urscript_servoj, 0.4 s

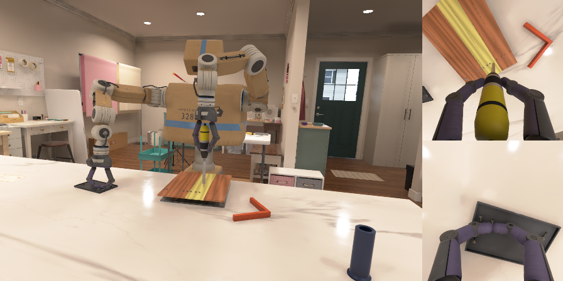R joints 100 32 -126 85 -55 4 -130, 465 -309 -1, 11 1 -99, 7 -100 0, 0, tips 0 -8 128, 0 6 128. L joints 129 -1 -129 74 -61 46 48, 457 126 210, -1 0 -100, 43 90 -1, 25, tips 0 21 145, 0 -20 146. Torso joints 429. Base. Camera 1320 360 378, -96 -24 -16, -24 97 4
servoj([1.7491, 0.5666, -2.1935, 1.4855, -0.9601, 0.0756, -2.2755]) # right
rq_move(255) # right
set_thumb([0.000, -0.008, 0.128]) # right
set_index([0.000, 0.006, 0.128]) # right
servoj([2.2547, -0.0093, -2.2566, 1.2975, -1.0727, 0.8008, 0.8429]) # left
rq_move(205) # left
set_thumb([0.000, 0.021, 0.145]) # left
set_index([0.000, -0.020, 0.146]) # left
set_torso([0.429])
set_base([0.000, 0.000, 0.0000])

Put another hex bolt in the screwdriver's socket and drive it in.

servoj([1.7685, 0.5739, -2.1890, 1.5040, -0.9769, 0.0804, -2.2687]) # right
set_thumb([0.000, -0.007, 0.128]) # right
set_index([0.000, 0.004, 0.127]) # right
servoj([2.2580, -0.0079, -2.2548, 1.3006, -1.0740, 0.8009, 0.8439]) # left
rq_move(235) # left
set_thumb([0.000, -0.001, 0.135]) # left
set_index([0.000, 0.013, 0.130]) # left
